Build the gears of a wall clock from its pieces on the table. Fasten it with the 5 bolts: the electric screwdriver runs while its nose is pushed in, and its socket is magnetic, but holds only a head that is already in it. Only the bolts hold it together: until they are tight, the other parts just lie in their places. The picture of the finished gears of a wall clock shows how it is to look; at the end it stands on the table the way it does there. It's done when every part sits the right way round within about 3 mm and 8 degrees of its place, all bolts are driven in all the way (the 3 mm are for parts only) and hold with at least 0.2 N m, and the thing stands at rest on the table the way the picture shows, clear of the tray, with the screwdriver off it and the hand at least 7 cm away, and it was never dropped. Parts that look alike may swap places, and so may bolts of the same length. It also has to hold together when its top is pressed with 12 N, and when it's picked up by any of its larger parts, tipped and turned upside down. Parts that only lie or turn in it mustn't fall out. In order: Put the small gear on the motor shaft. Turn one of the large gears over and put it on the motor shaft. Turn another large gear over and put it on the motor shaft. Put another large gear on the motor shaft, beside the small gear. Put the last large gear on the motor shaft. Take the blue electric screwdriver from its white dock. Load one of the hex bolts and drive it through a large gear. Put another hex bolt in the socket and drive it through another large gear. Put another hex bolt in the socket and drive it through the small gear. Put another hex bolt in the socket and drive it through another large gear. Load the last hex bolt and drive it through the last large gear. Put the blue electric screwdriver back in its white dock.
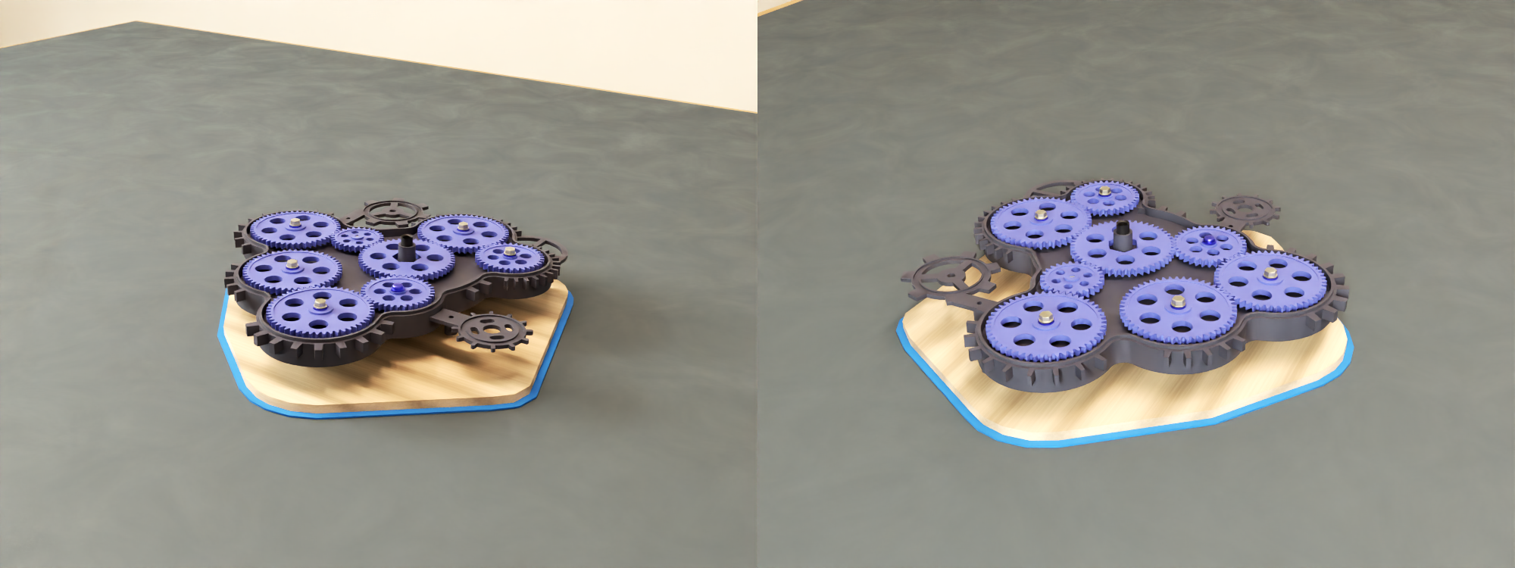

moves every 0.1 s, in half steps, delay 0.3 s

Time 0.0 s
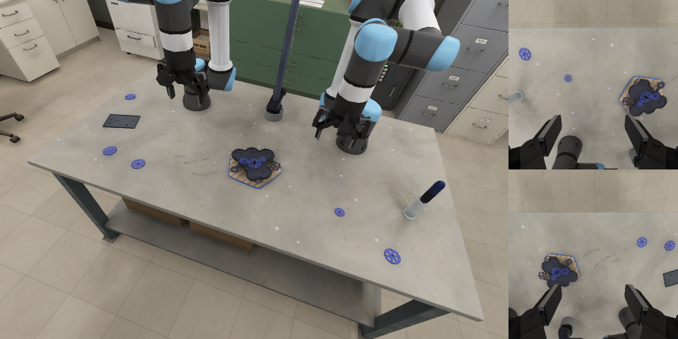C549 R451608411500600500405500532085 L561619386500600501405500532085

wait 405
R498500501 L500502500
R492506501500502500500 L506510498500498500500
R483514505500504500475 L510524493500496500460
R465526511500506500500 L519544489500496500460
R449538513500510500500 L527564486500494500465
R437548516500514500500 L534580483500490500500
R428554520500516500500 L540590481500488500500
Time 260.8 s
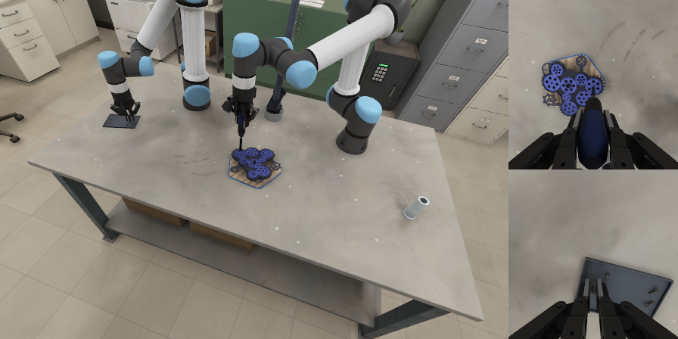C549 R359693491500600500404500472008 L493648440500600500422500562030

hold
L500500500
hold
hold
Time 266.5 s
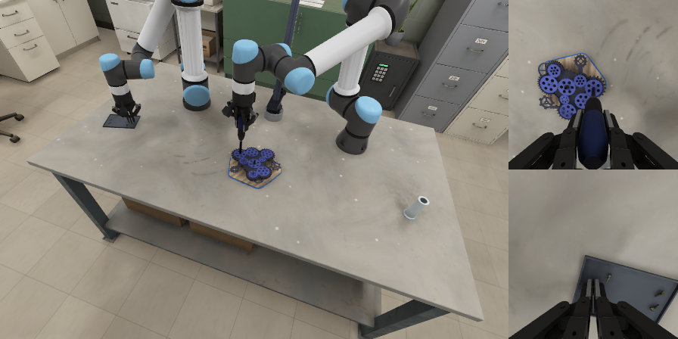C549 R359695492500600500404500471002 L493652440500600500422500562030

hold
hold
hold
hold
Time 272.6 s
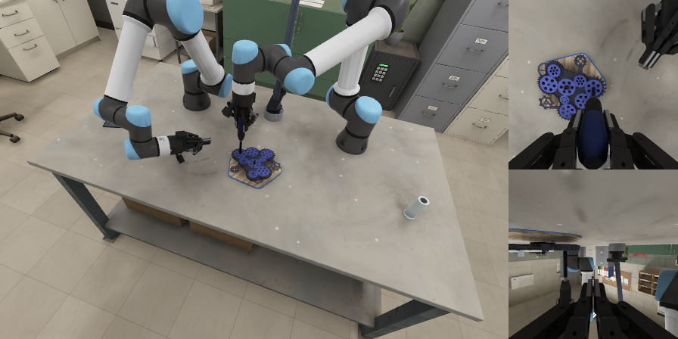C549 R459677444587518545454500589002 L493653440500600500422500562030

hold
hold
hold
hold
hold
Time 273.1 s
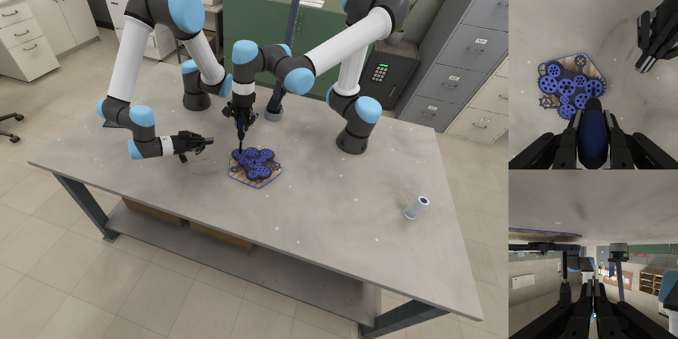C549 R460677444588518544455500589002 L493653440500600500422500562030

hold
hold
hold
hold
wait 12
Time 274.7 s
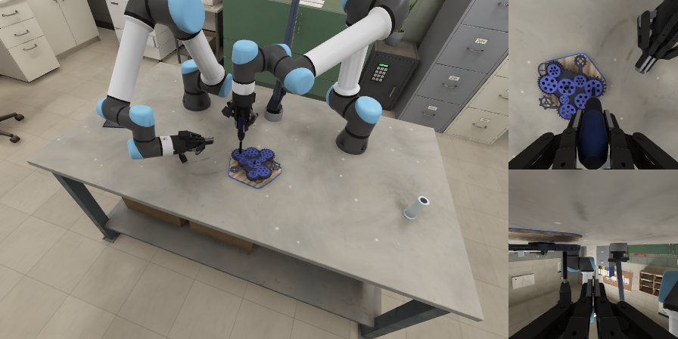C549 R460677444588518544455500589002 L493653440500600500422500562030

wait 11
L500504500
L500500500
L500496500
L500496500
L500496500
hold
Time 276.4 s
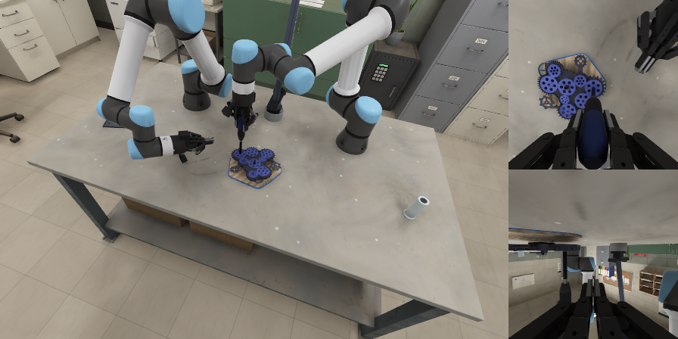C549 R460677444588518544455500589002 L492652440500600500422500562030

hold
L500496500
hold
hold
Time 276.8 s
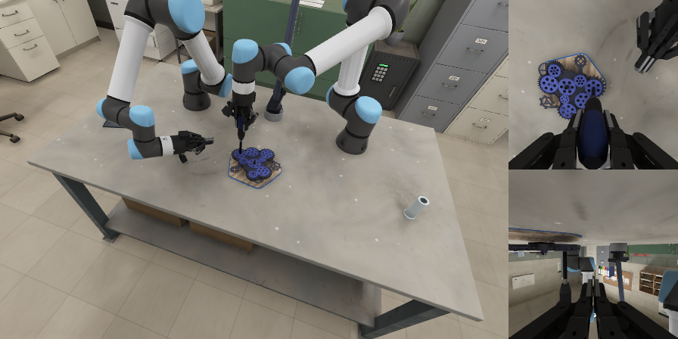C549 R460677444588518544455500589002 L493652440500600500422500562030

hold
L500498500
L500504500
L500510500
L500514500
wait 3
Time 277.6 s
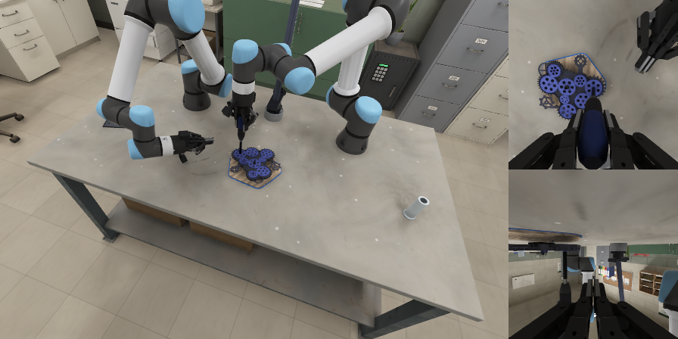C549 R460677444588518544455500589002 L493652440500600500422500562030

hold
hold
hold
hold
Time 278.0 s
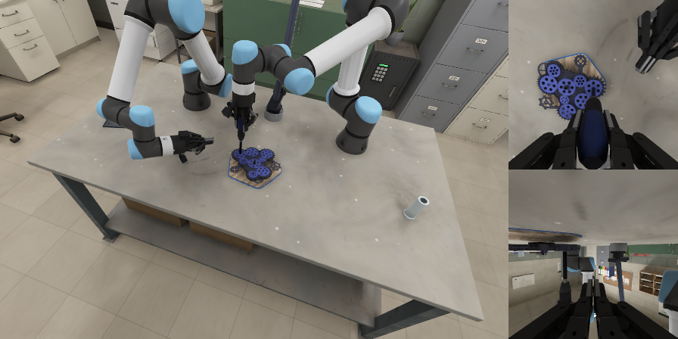C549 R460677444588518544455500589002 L492653440500600500422500562030

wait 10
L501504502
L501498502
L500492500
L496482500500498500500
L489468500500496500500
L477458501501492502500
L461456501500486500500
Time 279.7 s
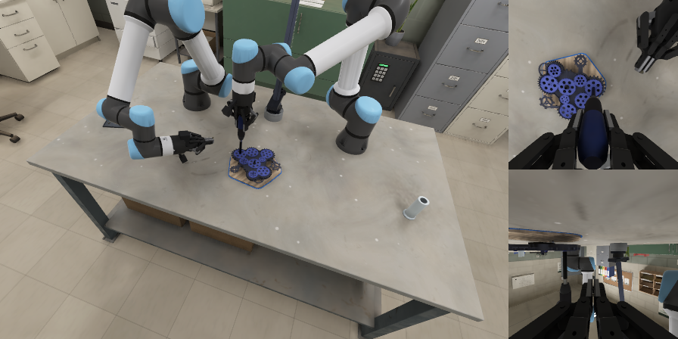C549 R460677444588518544455500589002 L492652440500600500422500562030

L442454501500478500500
L429456502500474500500
L428462505500474500500
L431468506501474502500
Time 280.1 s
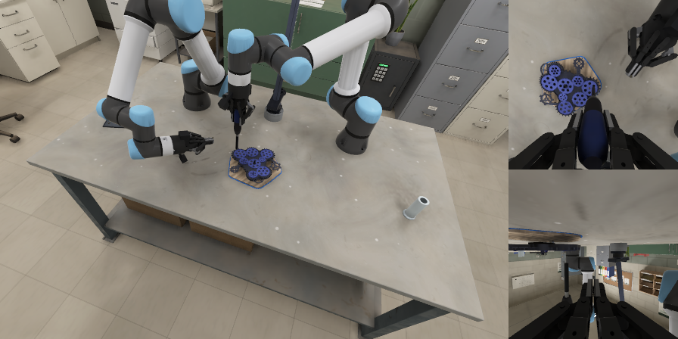C549 R460677444588518544455500589002 L486642440500600500416500555030

L445478509501480502500
L458486509501488502500
L475494508501492502500
L488500507
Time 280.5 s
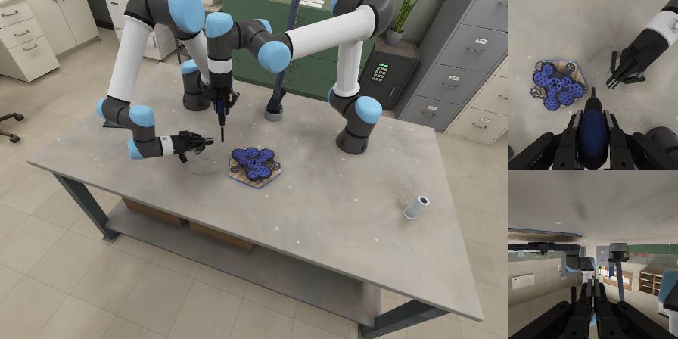C549 R460677444588518544455500589002 L472635441500600500408500539030

L496500506
L499500503
hold
hold
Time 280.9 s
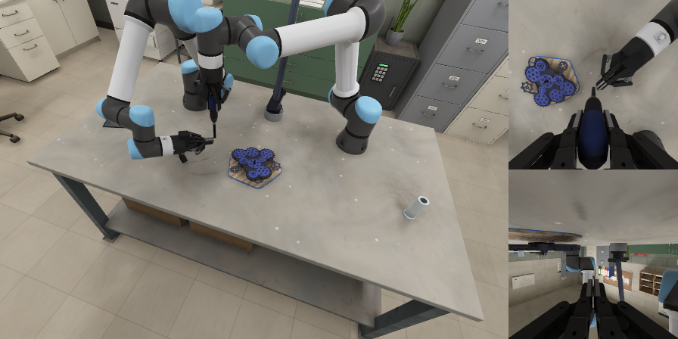C549 R460677444588518544455500589002 L465634443500600500405500533030

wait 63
L498500501
L497500503
L494502507
L492504508500498500500
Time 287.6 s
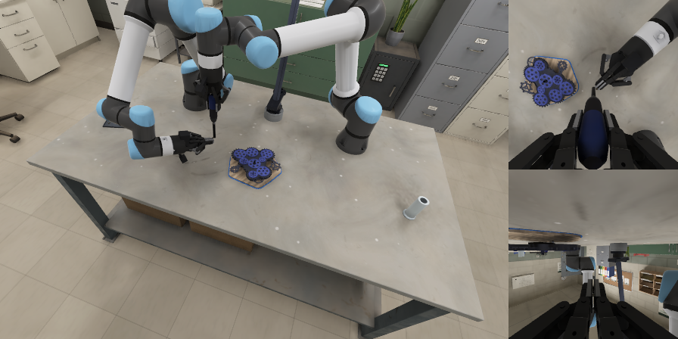C549 R460677444588518544455500589002 L465634443499600500406499533030

L492506506
L493506505500498500500
L497506503
hold
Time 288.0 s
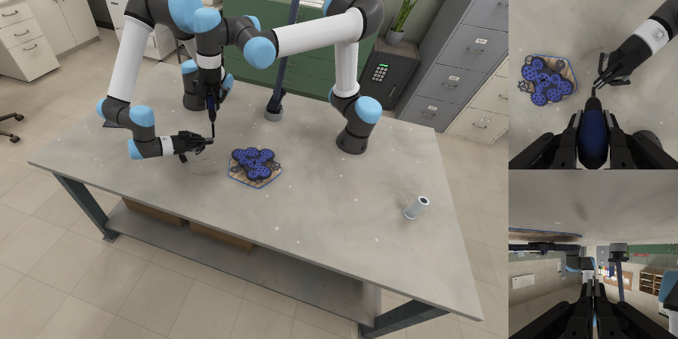C549 R460677444588518544455500589002 L464635445500600500405500532030

L500500500
L503500501
L501502502
hold
L499500503499504498500
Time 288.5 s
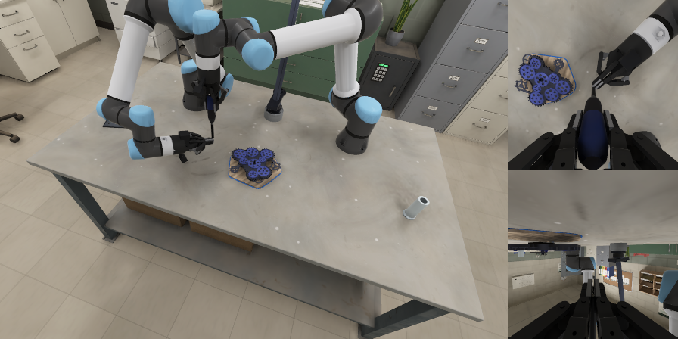C549 R460677444588518544455500589002 L463636445500600500405500531030

L498500501500510500500
L500500500500516500500
L499500498500522500500
L501500497500526500500
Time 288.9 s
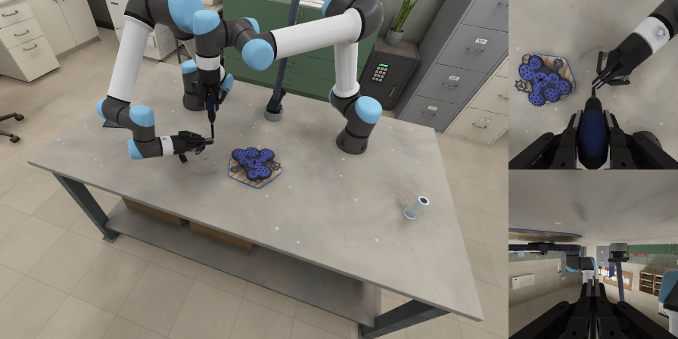C549 R460677444588518544455500589002 L463636445500600500405500532030

L502500499500528500500
L500500500500530500500
L500500500500530500500
L500500500500530500500
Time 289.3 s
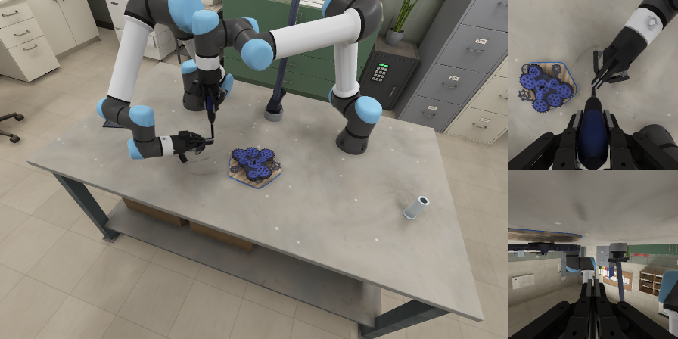C549 R460677444588518544455500589002 L463636445500600500413499549030

L500496500500528500500
L500498500500518500500
L500500500
L500500500
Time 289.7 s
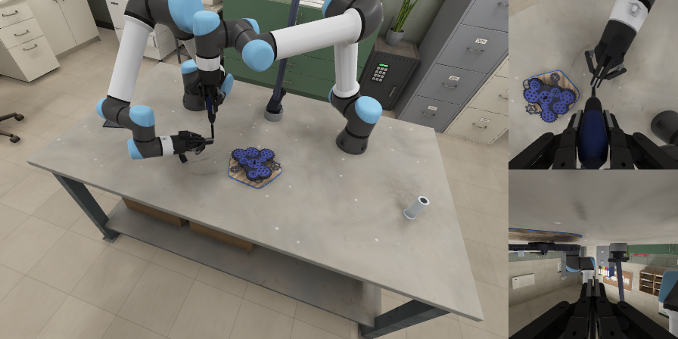C549 R460677444588518544455500589002 L463637445500600500427499568030

hold
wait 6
R500500500500500500508
hold
hold
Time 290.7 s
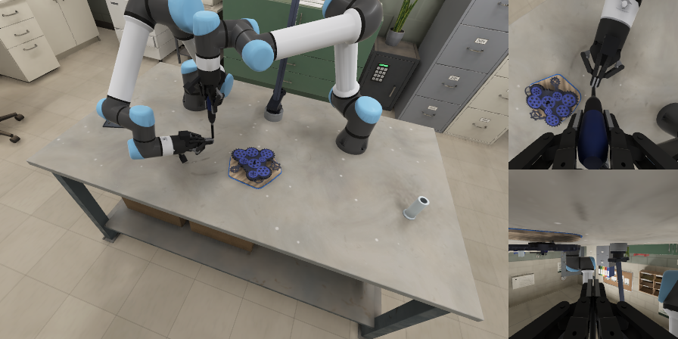C549 R460677444588518544455500589001 L463637445499600500430499572030

hold
hold
L500496500
L500492500
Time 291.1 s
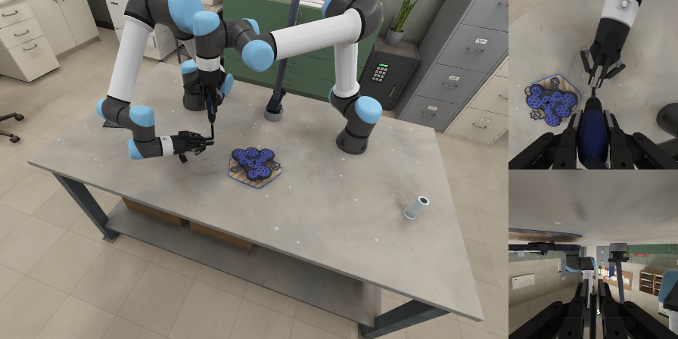C549 R460677444588518544455500589014 L463637445500600501430499572030

L500492500
hold
hold
hold
hold
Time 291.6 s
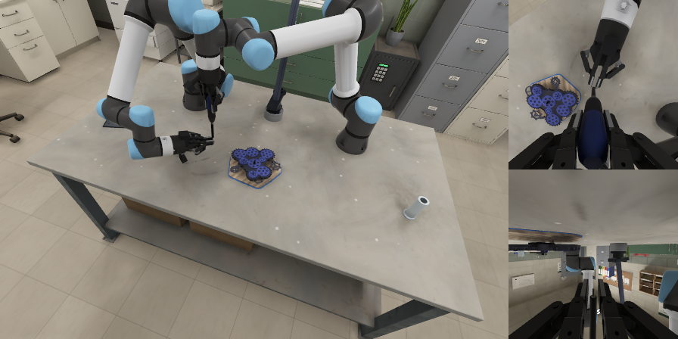C549 R460677444588518544455500589014 L463636445499600501430499572030

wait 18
L502498499
R495500498 L507498501
R487500495 L515496504
R471500497502502504500 L533498505500498500500
R455500502502506510495 L554500503500496500500
R439502511504510520500 L574506499500494500500
R427504523506512528500 L587512495499492498500
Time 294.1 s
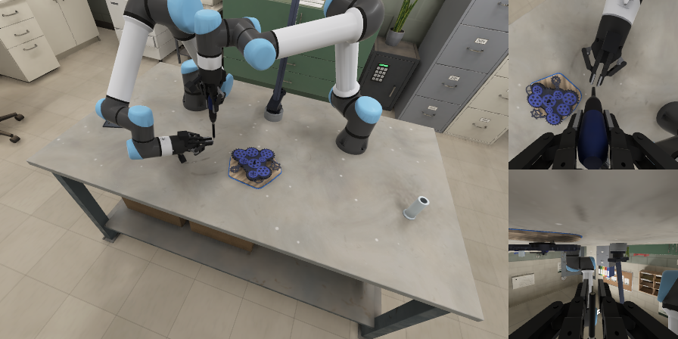C549 R458677443588519544455500589014 L466636446499600501430499572030

R417504536508516534500 L595514492499492498500
R412504544510522537500 L596514491499490498500
R412502544511524541500 L588518492499490498500
R411502541512526543500 L579524492499492498500
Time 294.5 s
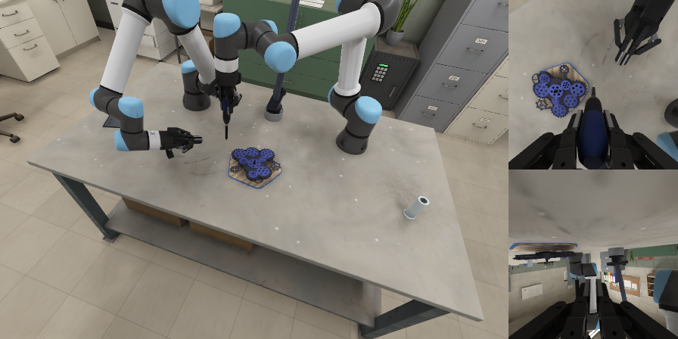C549 R444678447587531538464490593008 L483638445499600500427499568030

R407502538513530545500 L561526495499494498500
R406502534515532544500 L539524499
R404502531515534544500 L521520498
R406504530514536542500 L506514498
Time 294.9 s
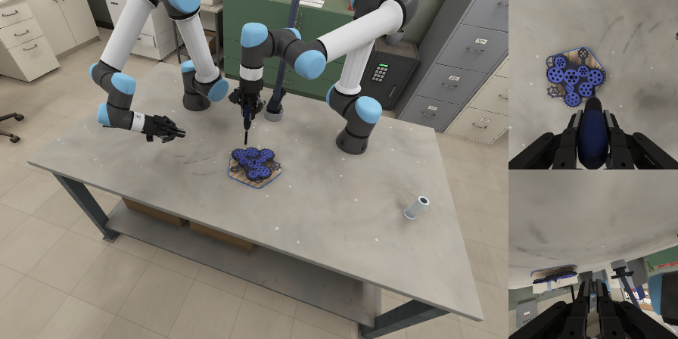C549 R424678456581554524489474596008 L502643443499600500422499563030

R407504532516540541500 L500506500
R406502534516542541500
R410502539515542539500
R413502546514544538500
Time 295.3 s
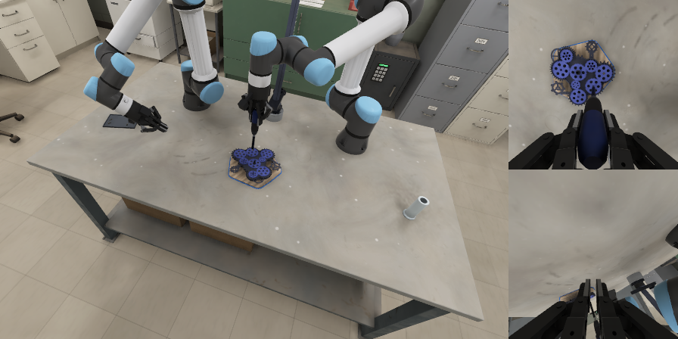C549 R405679463568572512520466592008 L506647443500600500422500562030

R416500552514546538500 L500498500
R415500556514550537500
R421504558514552538500
R421508558515554539500
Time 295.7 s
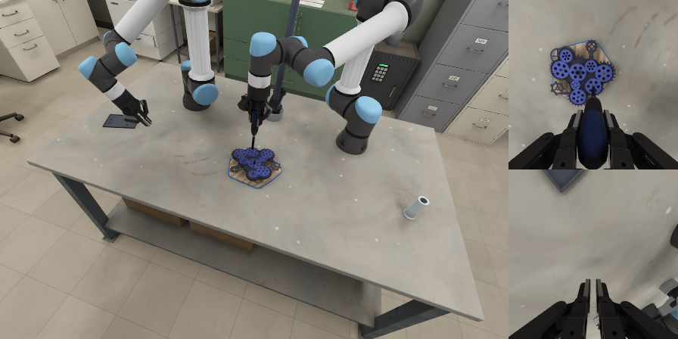C549 R383679473545589501562468572008 L506647443500600500422500562030

R425518552513552536500
R431530547512548532500
R445538535507538527500
R460538524504528520500
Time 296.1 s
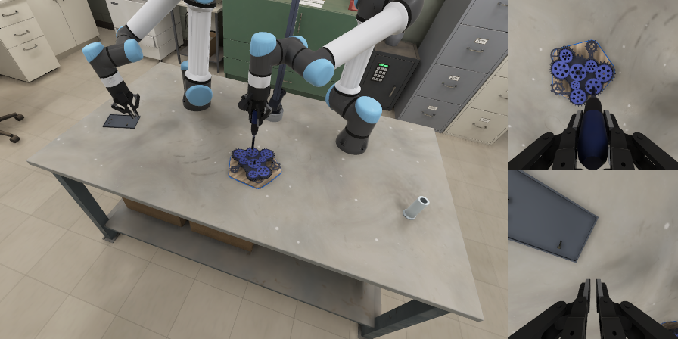C549 R367680484522598497589481542008 L506647443500600500422500562030

R476528515504518514500
R491516504503508507500
R496508500
hold
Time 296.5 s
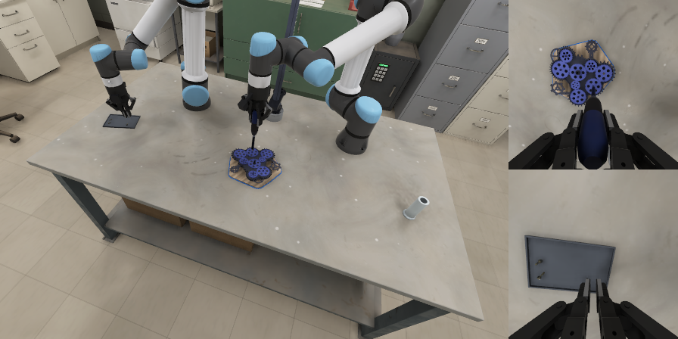C549 R354688493502600499599498511008 L506647443500600500422500562030

hold
hold
hold
hold
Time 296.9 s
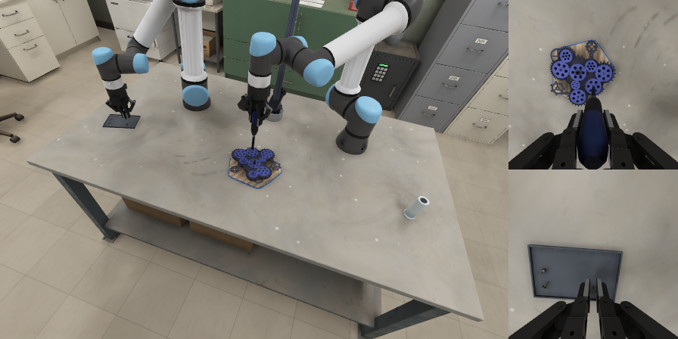C549 R353690493500600500600500509008 L506647443500600500422500563030

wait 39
R500504496 L500500500
R502510490 L500502500
R503514488 L502506499
R501516487 L502506499
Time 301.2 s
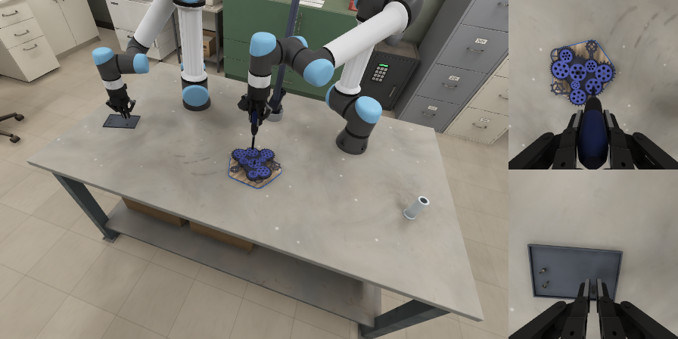C549 R354690493500600500600500509008 L506647443500600500422500562030

R502518488 L500506500
R501514493 L498506501
R501510497 L500504500
L500502500
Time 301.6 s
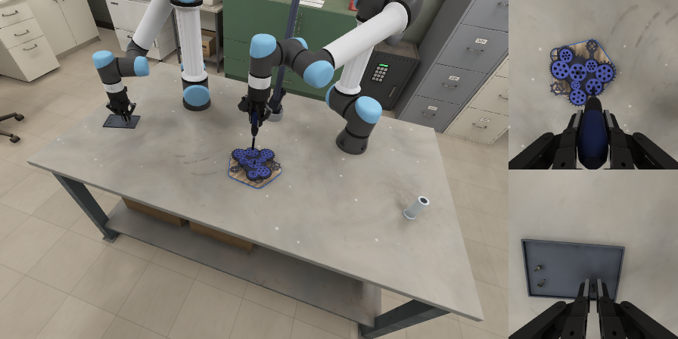C549 R354693490500600501600500509008 L506649443500600500422500562030

R500502500
hold
hold
hold
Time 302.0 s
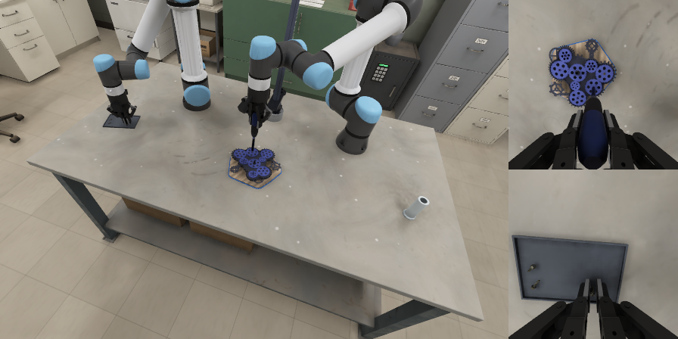C549 R354695490500600500600500509008 L506650443500600500422500562030

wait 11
L500500500
L500504500
L500506500
L500508500
L500508500
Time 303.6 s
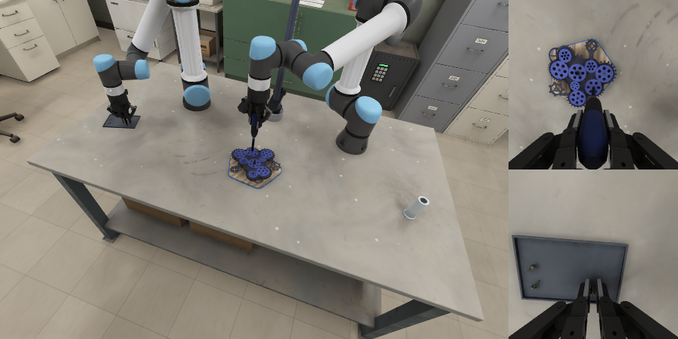C549 R354695490500600500600500509008 L506650443500600500422500562030

L499508498
L499506498501498502500
L502506499
hold
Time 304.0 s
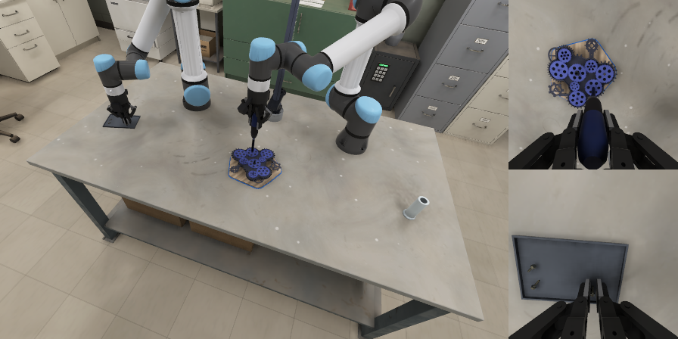C549 R354695490500600500600500509008 L506651443500600500422500563030

L503506501
L501506502
L500506504
L499508503
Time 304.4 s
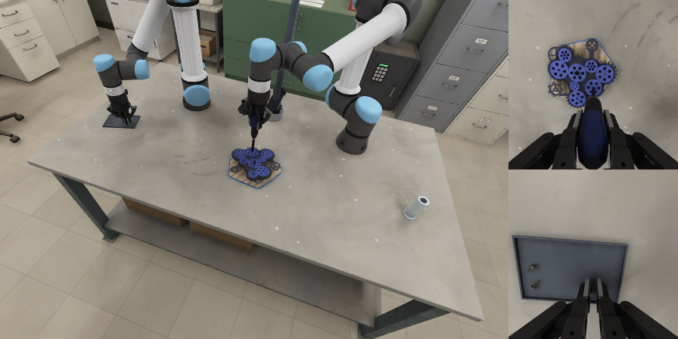C549 R354695490500600500600500509008 L506651443500600500421500562030

L498508501
L497506499
L499506498
hold
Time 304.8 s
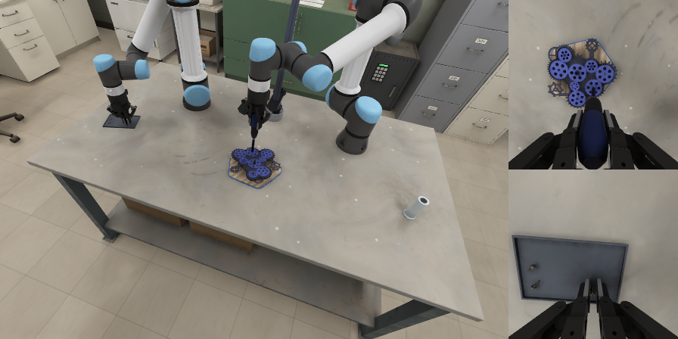C549 R354695490500600500600500509008 L506651443500600500421500562030

L500508500
L501506502
L501506502
hold
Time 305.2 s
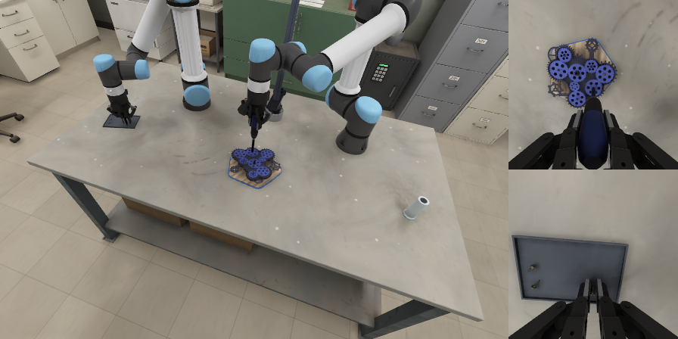C549 R354695490500600500600500509008 L506652443500600500421500562030

hold
hold
hold
R500500500500500500503
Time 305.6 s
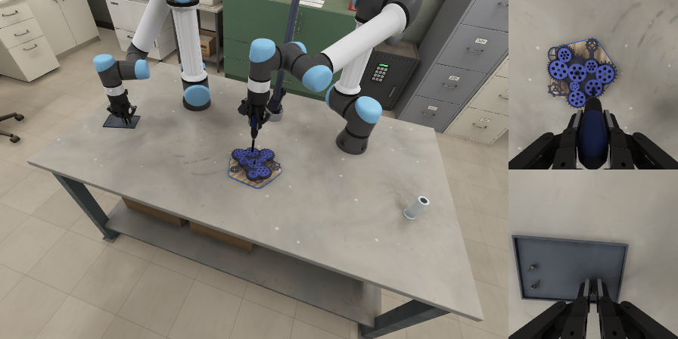C549 R354695490500600500600500509008 L506652443500600500421500562030

R500500500500500500497
R500500500500500500495 L500508500
hold
hold
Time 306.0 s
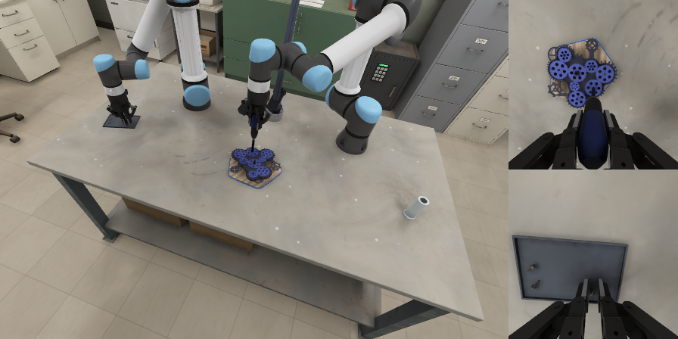C549 R354695490500600500600500509011 L506652443500600500421500562030

hold
R500500500500500500497
hold
L501508502
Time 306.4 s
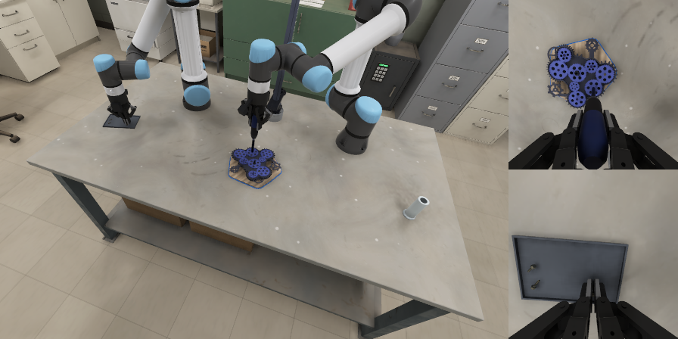C549 R354695490500600500600500509002 L506652443500600500421500562030

hold
hold
hold
hold
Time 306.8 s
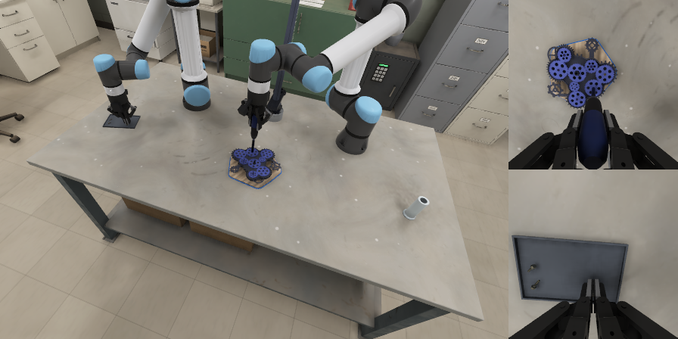C549 R354695490500600500600500509001 L506652443500600500421500562030

hold
L500508500
hold
hold
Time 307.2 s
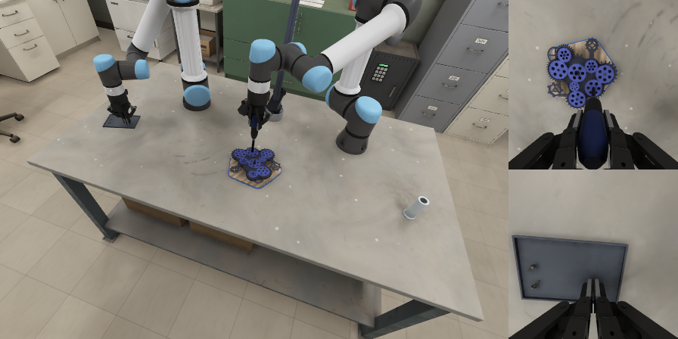C549 R354695490500600500600500509001 L506652443500600500421500562030

hold
hold
hold
hold
